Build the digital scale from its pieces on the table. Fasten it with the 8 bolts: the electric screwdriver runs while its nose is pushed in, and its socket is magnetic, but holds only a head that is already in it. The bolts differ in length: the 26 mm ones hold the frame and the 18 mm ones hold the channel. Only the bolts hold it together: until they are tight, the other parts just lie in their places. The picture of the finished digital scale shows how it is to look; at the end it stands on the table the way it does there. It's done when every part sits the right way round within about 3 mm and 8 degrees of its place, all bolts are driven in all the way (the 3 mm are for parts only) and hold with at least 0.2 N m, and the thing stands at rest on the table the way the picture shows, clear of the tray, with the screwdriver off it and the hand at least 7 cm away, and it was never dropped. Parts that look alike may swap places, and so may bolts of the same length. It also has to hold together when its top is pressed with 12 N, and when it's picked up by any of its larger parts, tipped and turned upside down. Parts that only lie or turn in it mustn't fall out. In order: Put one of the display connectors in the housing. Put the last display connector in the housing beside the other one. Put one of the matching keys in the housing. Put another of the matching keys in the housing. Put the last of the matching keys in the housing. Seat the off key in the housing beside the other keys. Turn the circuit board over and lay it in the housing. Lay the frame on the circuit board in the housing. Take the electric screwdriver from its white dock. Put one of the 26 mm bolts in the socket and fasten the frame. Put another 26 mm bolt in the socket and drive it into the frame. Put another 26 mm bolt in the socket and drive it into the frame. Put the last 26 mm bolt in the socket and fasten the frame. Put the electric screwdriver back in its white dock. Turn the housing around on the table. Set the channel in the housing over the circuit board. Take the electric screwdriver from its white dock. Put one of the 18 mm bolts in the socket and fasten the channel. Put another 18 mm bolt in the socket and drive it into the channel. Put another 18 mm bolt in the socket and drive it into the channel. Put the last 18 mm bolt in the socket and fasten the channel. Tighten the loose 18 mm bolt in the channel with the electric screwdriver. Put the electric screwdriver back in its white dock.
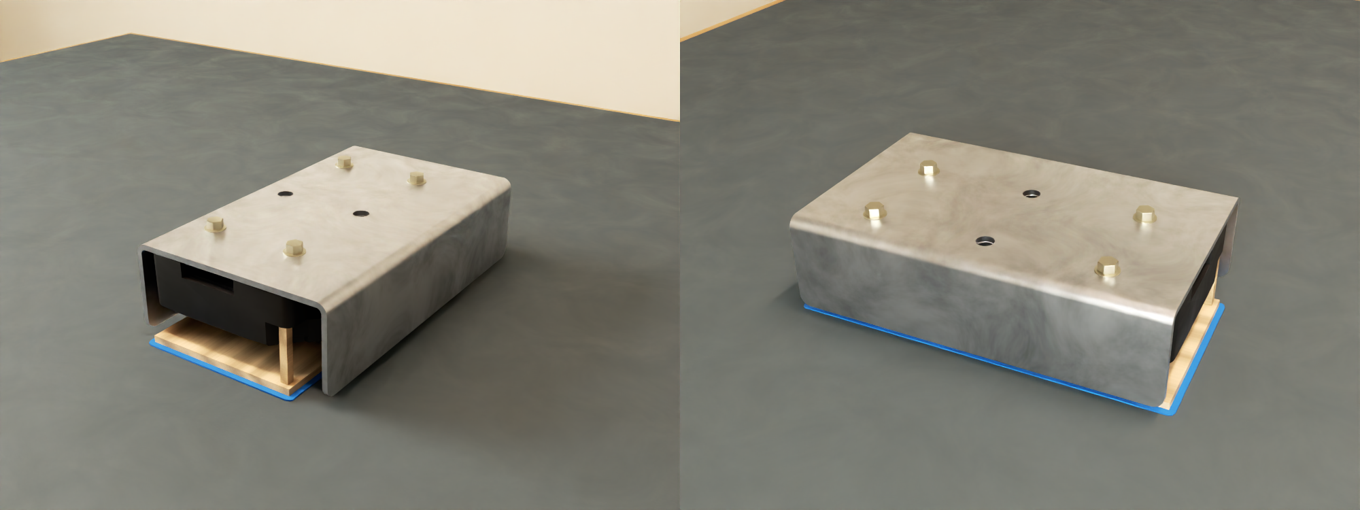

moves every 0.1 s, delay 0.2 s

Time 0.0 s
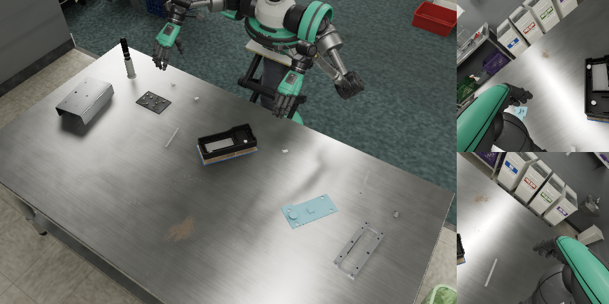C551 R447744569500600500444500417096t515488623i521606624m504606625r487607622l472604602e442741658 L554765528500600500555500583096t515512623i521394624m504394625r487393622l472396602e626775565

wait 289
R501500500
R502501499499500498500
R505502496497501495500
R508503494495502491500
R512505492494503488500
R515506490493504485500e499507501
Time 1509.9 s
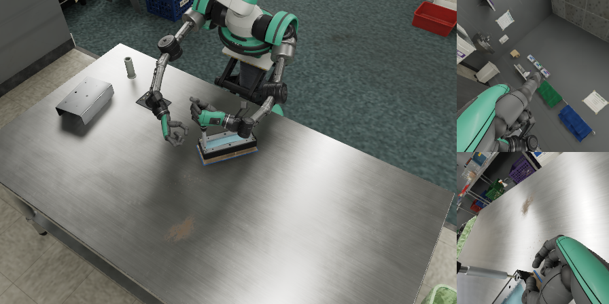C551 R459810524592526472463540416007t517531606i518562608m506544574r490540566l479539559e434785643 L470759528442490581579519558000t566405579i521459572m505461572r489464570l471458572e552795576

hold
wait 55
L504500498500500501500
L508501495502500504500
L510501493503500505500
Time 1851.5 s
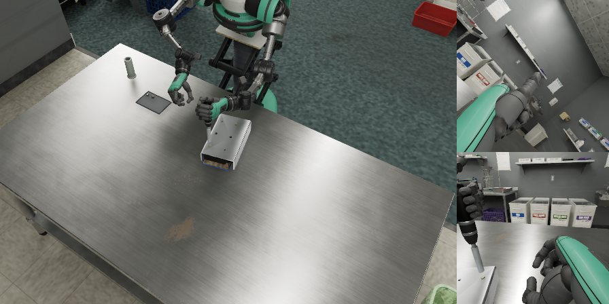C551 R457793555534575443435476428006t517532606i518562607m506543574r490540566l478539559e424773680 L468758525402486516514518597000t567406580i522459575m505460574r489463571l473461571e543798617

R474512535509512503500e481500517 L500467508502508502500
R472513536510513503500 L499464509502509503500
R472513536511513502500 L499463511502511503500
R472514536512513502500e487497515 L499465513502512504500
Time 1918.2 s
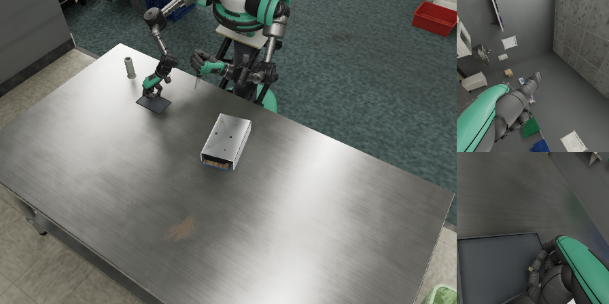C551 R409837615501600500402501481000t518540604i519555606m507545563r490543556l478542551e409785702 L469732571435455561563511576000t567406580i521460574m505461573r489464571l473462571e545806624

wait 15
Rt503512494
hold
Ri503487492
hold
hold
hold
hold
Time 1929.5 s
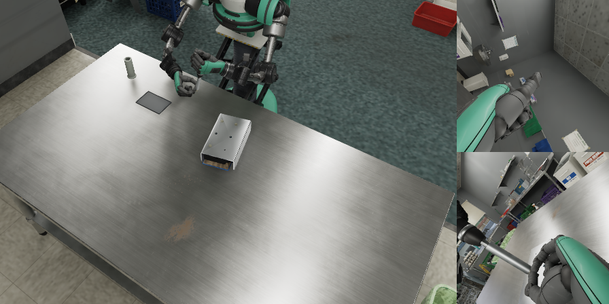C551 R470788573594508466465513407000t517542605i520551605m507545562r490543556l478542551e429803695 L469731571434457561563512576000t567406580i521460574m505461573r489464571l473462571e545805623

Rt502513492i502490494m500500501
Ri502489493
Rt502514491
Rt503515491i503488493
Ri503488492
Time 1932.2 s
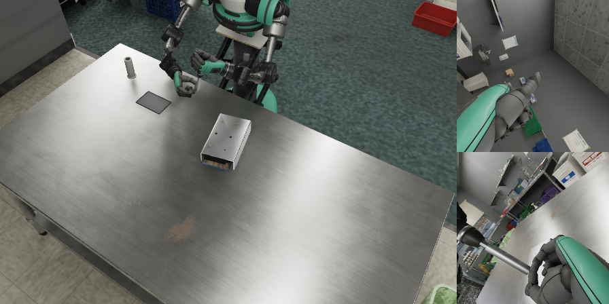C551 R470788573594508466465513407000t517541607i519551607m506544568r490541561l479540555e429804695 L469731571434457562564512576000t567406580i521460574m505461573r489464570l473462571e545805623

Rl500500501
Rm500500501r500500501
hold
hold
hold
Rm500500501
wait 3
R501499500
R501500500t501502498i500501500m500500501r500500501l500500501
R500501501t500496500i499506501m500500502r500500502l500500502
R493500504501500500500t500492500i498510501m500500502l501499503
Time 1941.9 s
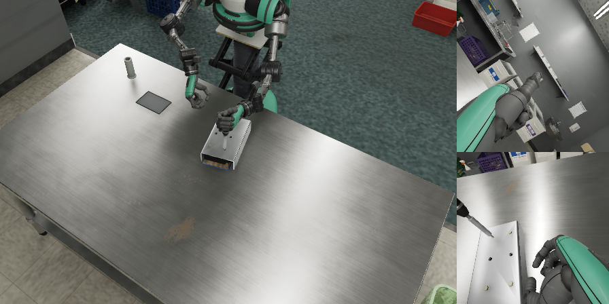C551 R478799563568568473439534429007t517531606i518563608m506543574r490540566l479539560e435776674 L486762509402483490489505599000t567405580i521460573m505461573r489464570l473462571e551799616

hold
L501498501498500499500
L500499502497500498500
L498499505496500498500
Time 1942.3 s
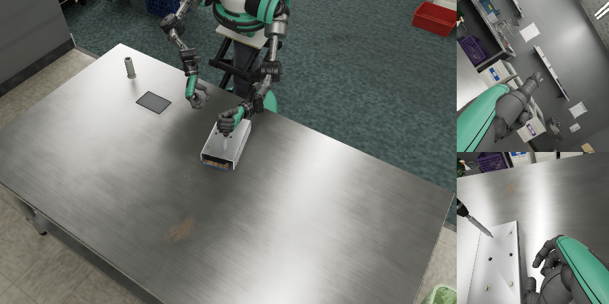C551 R478799563568568473439534429007t517531606i518563608m506543574r490540566l479539560e435776674 L486762509402483490489505599000t567405580i521460573m505461573r489464570l473462571e551798616

L497499508495500498500
L497500510495500497500
L496500512494500497500
L495499513494501497500
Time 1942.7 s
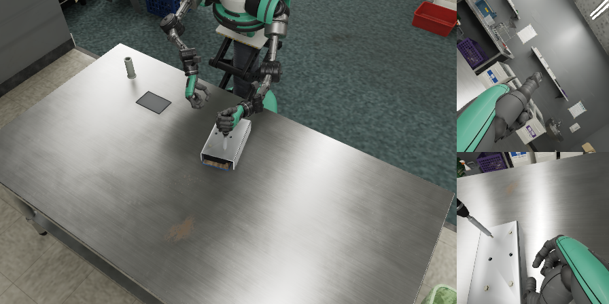C551 R478799563568568473439534429007t517531606i518563608m506543574r490540566l479539560e435776674 L485762511402484490488510599000t567405580i521460573m505461573r489464570l473462571e551800617

L495499511496501498500
L497499507
L499499503499500499500
hold
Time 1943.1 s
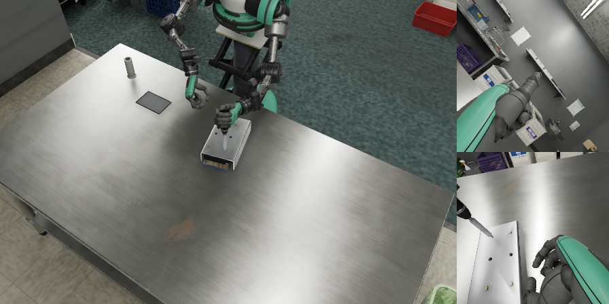C551 R478799563568568473439534429007t517531606i518563608m506543574r490540566l479539560e435776674 L483763515401486491489516598000t567405580i521461573m505461573r489464570l473462571e551803619

hold
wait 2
L500500501
L500502501
L500503501
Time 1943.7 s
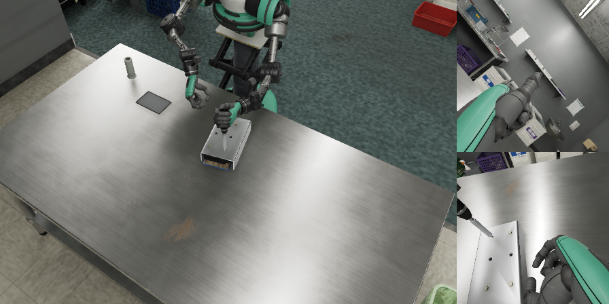C551 R478799563568568473439534429007t517531606i518563608m506543574r490540566l479539560e435776674 L483763516401487491489517598000t567405580i521461573m505461573r489464570l473462571e551803620

L500503500
L500503500
L500502501
L500503501
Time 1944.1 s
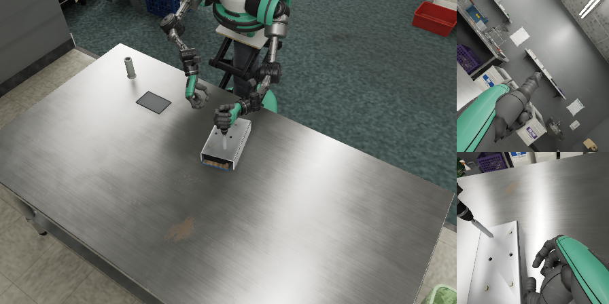C551 R478800563568568473439534429007t517531606i518563608m506543574r490540566l479539560e435776674 L483765516401487491489517598000t567405580i521461573m505461573r489464570l473462571e551804620

L500504500
L500505500
L500505500
L500505499
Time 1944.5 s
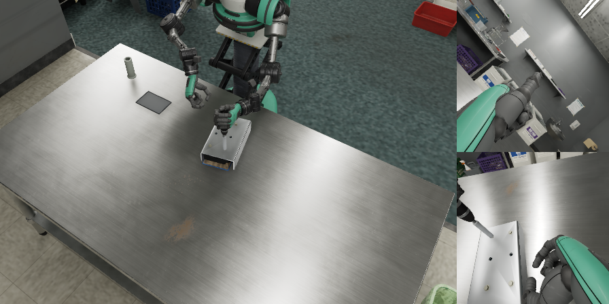C551 R478799564568568473439534429007t517531606i518563608m506543574r490540566l479539560e435776674 L483765516401487491489518598000t567405580i521461573m505461573r489464570l473462571e551804620

L500505499
L500506499
hold
hold
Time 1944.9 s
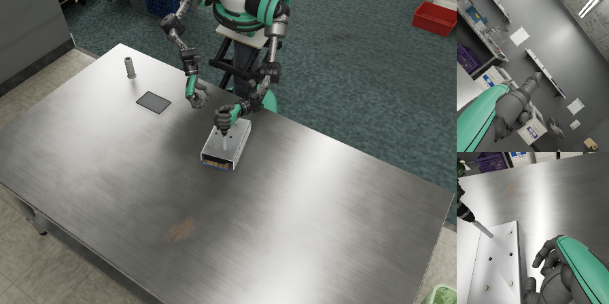C551 R478799564568568473439534429007t517531606i518563608m506543574r490540566l479539560e435776674 L483766516401487491489518598000t567405580i521461573m505461573r489464571l473462571e551804620

L500506499
hold
L501506500
L501506500
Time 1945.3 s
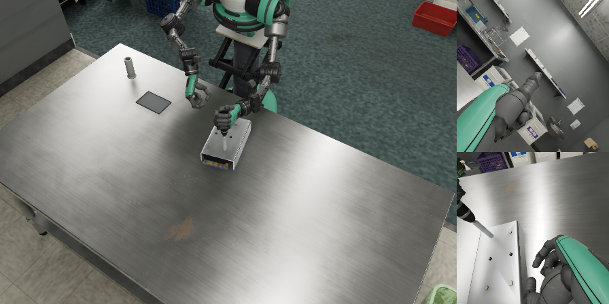C551 R478799564568568473439534429007t517531606i518563608m506543574r490540566l479539560e435776674 L483766516401488491489518598000t567405580i521461573m505461573r489464571l473462571e551804620

L500506499
L500506499
L500506499
hold
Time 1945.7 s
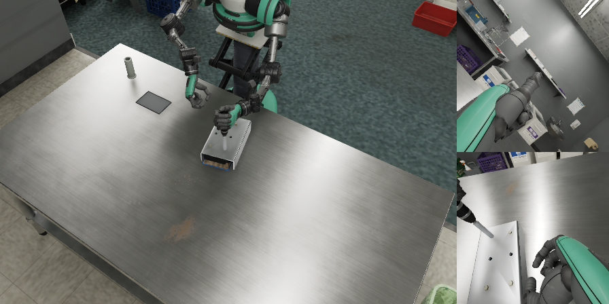C551 R478799564568568473439534429007t517531606i518563608m506543574r490540566l479539560e435776674 L483766516401488491489518598000t567405580i521461573m505461573r489464571l473462571e551804620

L500506499
L501507499
hold
hold
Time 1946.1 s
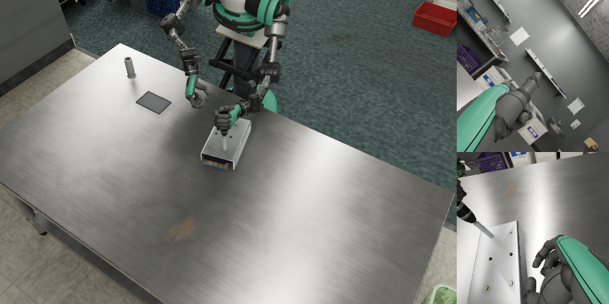C551 R478799564568568473439534429007t517531606i518563608m506543574r490540566l479539560e435776674 L483767516401488491489518598000t567405580i521461573m505461573r489464571l473462571e551804621

hold
hold
L500507499
hold
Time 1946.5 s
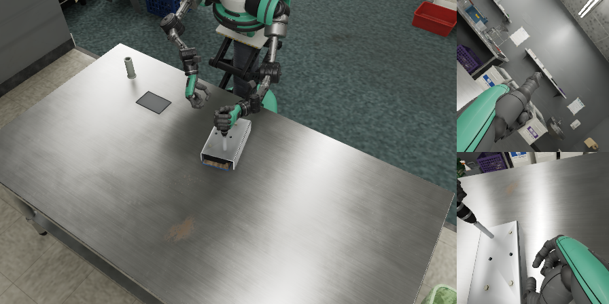C551 R478799564568568473439534429007t517531606i518563608m506543574r490540566l479539560e435776674 L483767516401488491489518598000t567405580i521461573m505461573r489464571l473462571e551804621

hold
hold
hold
L501507499
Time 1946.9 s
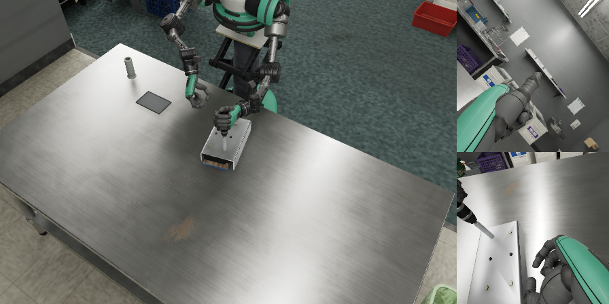C551 R478799564568568473439534429007t517531606i518563608m506543574r490540566l479539560e435776674 L483767516401488491489518598000t567405580i521461573m505461573r489464571l473462571e550804621

hold
hold
hold
hold
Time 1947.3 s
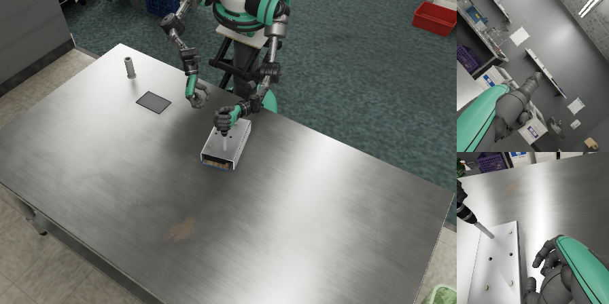C551 R478799564568568473439534429007t517531606i518563608m506543574r490540566l479539560e435776674 L483768516401488491489518598000t567405580i521461573m505461573r489464571l473462571e550805621

Le485502505
hold
R500501499 L499506499
hold
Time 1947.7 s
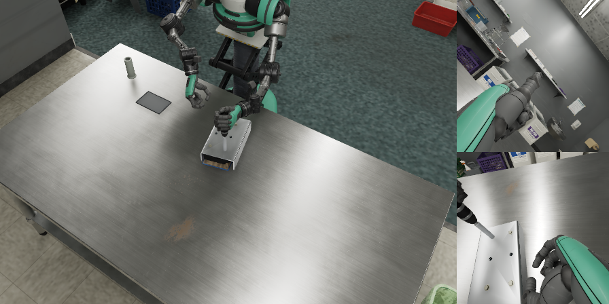C551 R478799564568568473439533429007t517531606i518563608m506543574r490540566l479539560e435776674 L483768516401487491489518598000t567406580i521460573m505461573r489464571l473461571e547805622

L500507499
hold
hold
L500507499
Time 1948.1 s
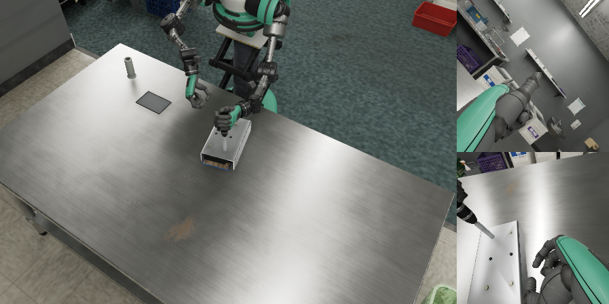C551 R478799564568568473439534429007t517531606i518563608m506543574r490540566l479539560e435776674 L483768516401488491489518598000t567406580i521460573m505461573r489464571l473462571e547805622

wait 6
L500506499
L500503499
L500499499
L500497499
L500494500
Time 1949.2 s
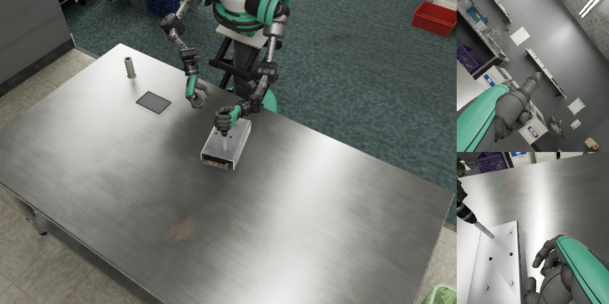C551 R478799563568568473439534429007t517531606i518563608m506543574r490540566l479539560e435776674 L483767516401488491489517598000t567406580i521460573m505461573r489464571l473462571e547804621

L500490501
L501483502
L501479502
L500485501
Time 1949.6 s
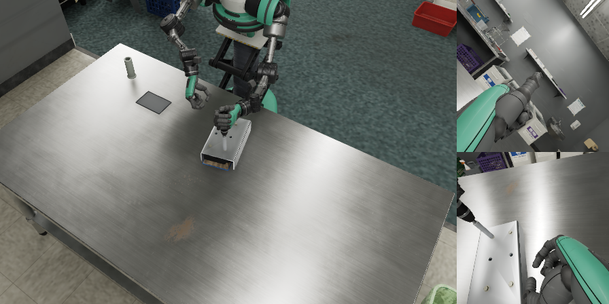C551 R478800563568568473439534429007t517531606i518563608m506543574r490540566l479539560e435776674 L483763516401487491489517598000t567405580i521461573m505462573r489464571l473462571e547804621

L500492500
hold
hold
hold
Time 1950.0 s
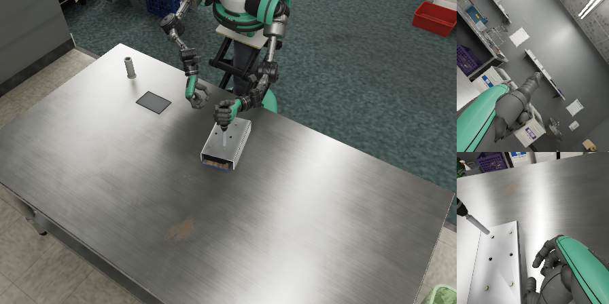C551 R478800563568568473439534429007t517531606i518563608m506543574r490540566l479539560e435776674 L483759516401487491489517598000t567405580i521461573m505462573r489464571l473462571e547802620

hold
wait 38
R502500501498500502500 L503498505500502500500
R506502502495499505500 L509497513500505499500
R510505502492497509500 L517495523500508499500
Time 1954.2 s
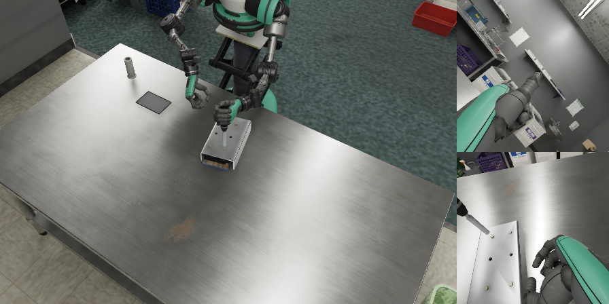C551 R478800563568568473438533429007t517531606i518563608m506543574r490540566l479539560e435776674 L483759516401486492489517598000t567405580i521461573m505462573r489464571l473462571e548803620

R515506502488496512500e495505504 L525493532500512500500
R517507503486495514500 L527492538499515500500
R517508503485495515500 L524491542499517499500
R518509503485495515500 L519491544500519499500
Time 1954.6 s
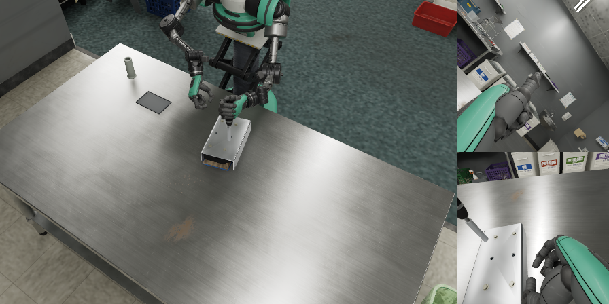C551 R483802564559573466438513422007t517531606i518563608m506543574r490540566l479539560e433779676 L491758528401486505503516599000t567405580i521461573m505462573r489464571l473462571e556808623

R519509503485495516500 L515491545500521500500
R519509503486495515500 L508493545499522500500
R518509504486495514500e504509502 L501497544499522499500
R515508504488495513500 L498504535500517499500
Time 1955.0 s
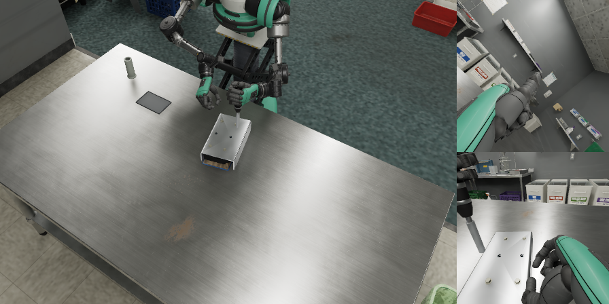C551 R490806564544576453446481418007t517531606i518563608m506543574r490540566l479539560e434784677 L499754548406486532529516594000t567405580i521461573m505462573r489464571l473462571e563811626

R511506503491497510500 L499514519500510500500
R507503501494498505500 L500514507
R503501500 L500507502
hold
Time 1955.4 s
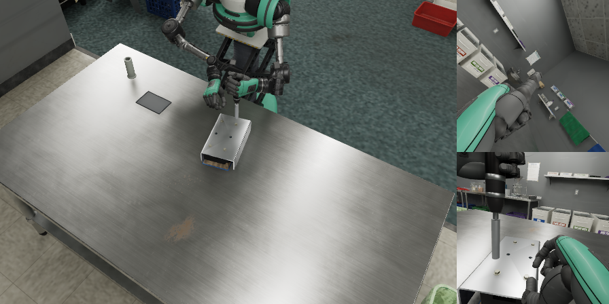C551 R496809565535574443455459420007t517531606i518563608m506543574r490540566l479539560e435787678 L498758560414486550548516587000t567405580i521461573m505462573r489464571l473462571e564813629

R500499501500500500500 L500499501499501499500
hold
hold
hold
